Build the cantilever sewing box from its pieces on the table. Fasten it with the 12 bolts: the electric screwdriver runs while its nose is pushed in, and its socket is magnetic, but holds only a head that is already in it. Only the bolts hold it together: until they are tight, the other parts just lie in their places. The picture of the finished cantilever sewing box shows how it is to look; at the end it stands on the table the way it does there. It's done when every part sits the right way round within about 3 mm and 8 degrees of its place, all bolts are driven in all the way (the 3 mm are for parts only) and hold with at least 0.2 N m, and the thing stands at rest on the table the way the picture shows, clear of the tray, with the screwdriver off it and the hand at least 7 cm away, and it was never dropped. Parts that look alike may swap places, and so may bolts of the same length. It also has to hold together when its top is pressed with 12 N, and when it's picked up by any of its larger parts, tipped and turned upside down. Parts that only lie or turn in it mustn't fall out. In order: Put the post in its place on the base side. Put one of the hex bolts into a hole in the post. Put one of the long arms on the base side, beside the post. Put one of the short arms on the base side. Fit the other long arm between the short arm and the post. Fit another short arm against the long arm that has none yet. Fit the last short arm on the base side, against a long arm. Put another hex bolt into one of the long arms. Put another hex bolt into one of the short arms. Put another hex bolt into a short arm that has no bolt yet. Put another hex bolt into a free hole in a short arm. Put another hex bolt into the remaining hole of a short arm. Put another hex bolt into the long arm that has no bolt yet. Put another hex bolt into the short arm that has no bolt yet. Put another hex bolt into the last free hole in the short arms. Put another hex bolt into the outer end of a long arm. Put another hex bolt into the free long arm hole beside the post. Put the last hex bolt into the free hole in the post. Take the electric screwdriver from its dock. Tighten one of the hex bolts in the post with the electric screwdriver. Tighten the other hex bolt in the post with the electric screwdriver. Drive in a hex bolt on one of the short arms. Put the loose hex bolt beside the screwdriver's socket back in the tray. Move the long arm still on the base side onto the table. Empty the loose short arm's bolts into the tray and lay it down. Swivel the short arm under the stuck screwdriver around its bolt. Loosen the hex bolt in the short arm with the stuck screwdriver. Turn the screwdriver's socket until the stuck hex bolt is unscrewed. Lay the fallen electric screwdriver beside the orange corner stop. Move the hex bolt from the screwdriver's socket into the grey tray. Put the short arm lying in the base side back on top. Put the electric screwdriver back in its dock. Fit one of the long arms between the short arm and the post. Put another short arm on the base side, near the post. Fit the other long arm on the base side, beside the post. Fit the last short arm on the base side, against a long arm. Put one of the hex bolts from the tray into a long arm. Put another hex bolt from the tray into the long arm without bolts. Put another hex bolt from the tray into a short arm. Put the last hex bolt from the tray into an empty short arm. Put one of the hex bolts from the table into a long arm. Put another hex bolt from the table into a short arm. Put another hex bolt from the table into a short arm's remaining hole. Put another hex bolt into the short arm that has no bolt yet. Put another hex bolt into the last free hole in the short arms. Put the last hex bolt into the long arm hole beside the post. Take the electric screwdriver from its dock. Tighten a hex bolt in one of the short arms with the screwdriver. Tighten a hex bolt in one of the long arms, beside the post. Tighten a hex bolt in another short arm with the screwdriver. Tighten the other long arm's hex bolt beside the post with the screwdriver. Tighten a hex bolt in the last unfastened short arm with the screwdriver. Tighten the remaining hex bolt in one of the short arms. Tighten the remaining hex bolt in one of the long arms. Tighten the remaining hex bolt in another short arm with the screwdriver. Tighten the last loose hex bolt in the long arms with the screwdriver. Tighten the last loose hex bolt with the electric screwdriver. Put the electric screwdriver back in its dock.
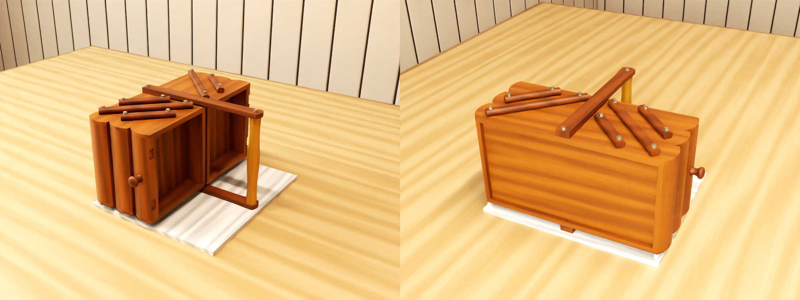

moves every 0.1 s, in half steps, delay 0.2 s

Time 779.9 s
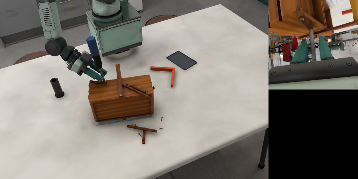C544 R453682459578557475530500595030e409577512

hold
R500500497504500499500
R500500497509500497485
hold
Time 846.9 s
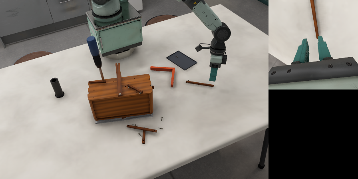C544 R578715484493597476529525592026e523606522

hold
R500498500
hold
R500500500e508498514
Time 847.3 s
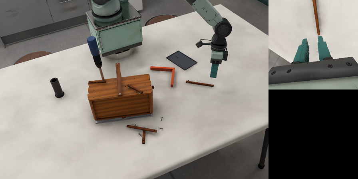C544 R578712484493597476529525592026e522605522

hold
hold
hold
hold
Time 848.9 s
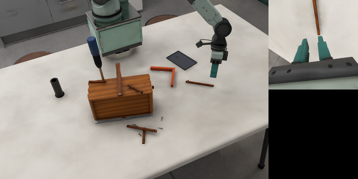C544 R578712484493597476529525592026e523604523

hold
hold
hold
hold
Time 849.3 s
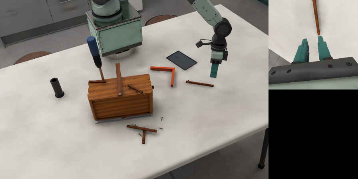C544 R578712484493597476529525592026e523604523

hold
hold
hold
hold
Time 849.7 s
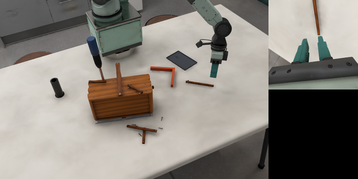C544 R578712484493597476529525592026e523604523

hold
hold
hold
hold
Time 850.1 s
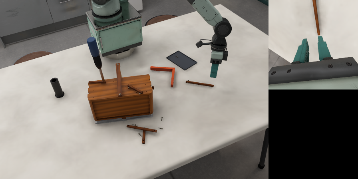C544 R578712484493597476529525592026e523604523

hold
hold
hold
hold
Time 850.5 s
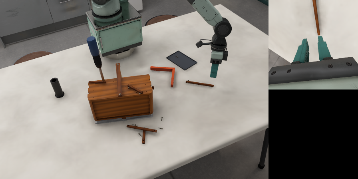C544 R578712484493597476529525592026e523604523

hold
hold
hold
hold
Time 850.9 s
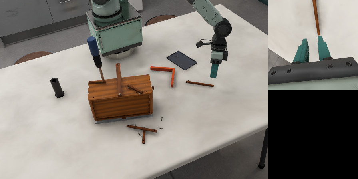C544 R578712484493597476529525592026e523604523

hold
hold
hold
hold
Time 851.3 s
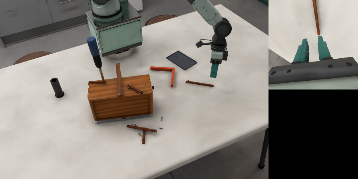C544 R578712484493597476529525592026e523604523

hold
hold
hold
hold
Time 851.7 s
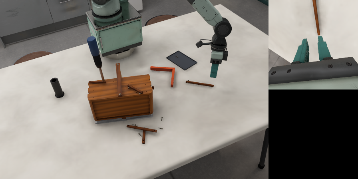C544 R578712484493597476529525592026e523604523

hold
hold
hold
hold
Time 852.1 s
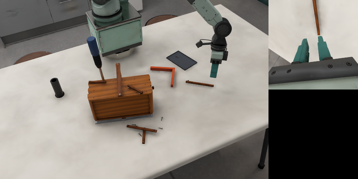C544 R578712484493597476529525592026e523604523

hold
R496496498
R485486495501502499500
R468478486501504499500
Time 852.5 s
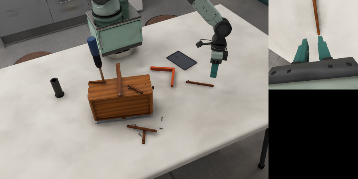C544 R578712484493597476529525592026e523604523

R444472478504506499500
R426466473507508499491
R416462469507510499500
R413462469506510497500
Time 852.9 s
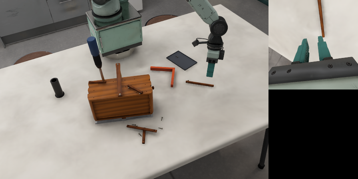C544 R569706480493597478532523592026e516595520

R412460467506510497500
R416462469507512499500
R416462466509512497500
R416460466507510496500
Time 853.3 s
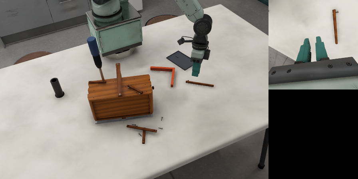C544 R550698473493598483539518590017e502583515

R415460467506510497500
R416460469507510499500
R418462470507510499500
R411462466506510497500
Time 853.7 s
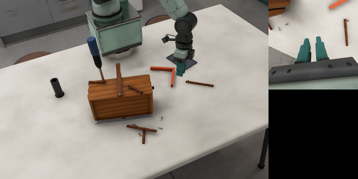C544 R532689466495599489547513587017e488575511

R412466467507510496500
R411472466507512496500
R409482464507512496500
R412492464504510496500
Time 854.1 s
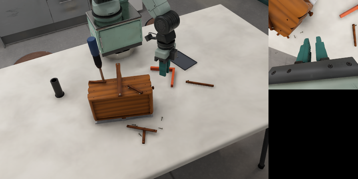C544 R513681458496600494554507584017e473570509

R412502464504510496500
R422510469506510497500
R436514475506508497500
R460516483503504497500
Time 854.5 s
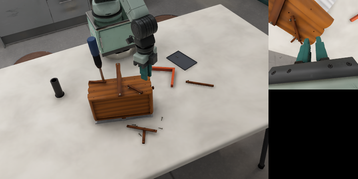C544 R496680451499600498560502580017e464569507

R480522491
R494520497
hold
hold
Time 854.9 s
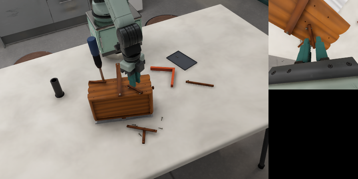C544 R486684447501600501563499578017e459573503

hold
hold
hold
hold
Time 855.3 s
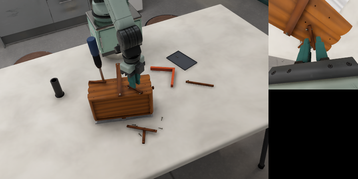C544 R486685447501600500563499578017e459573503

hold
hold
hold
hold
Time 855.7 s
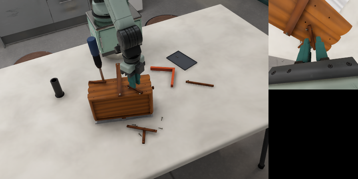C544 R486685447501600500563499578017e459573503

hold
hold
hold
hold
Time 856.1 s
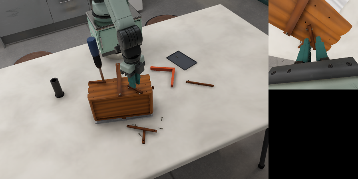C544 R486685447501600500563499578017e459573503

hold
hold
hold
hold
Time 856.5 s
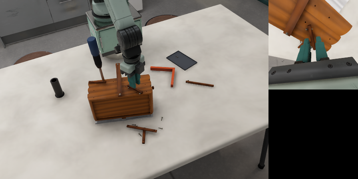C544 R486685447501600500563499578017e459573503

hold
hold
hold
hold
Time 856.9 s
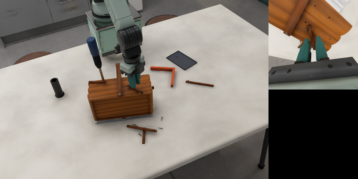C544 R486685447501600500563499578017e459573503

hold
hold
hold
hold
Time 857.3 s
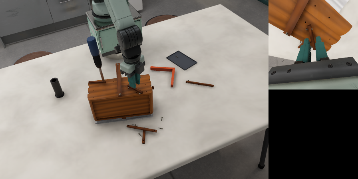C544 R486685447501600500563499578017e459573503

hold
hold
hold
hold
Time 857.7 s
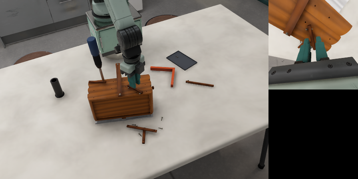C544 R486685447501600500563499578017e459573503

hold
hold
hold
hold
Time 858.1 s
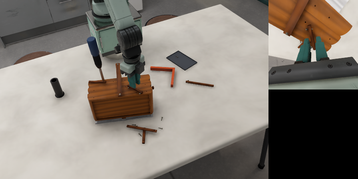C544 R486685447501600500563499578017e459573503

hold
hold
hold
hold
